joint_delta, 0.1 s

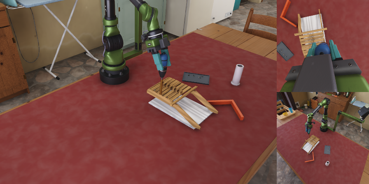R joints 11 -7 6 119 -9 51 -23, 376 -21 239, 42 0 -91, 4 -100 2, 41. Camera 985 -755 771, -59 56 -58, 69 73 1

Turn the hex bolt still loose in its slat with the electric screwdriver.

R500499499501503499499460
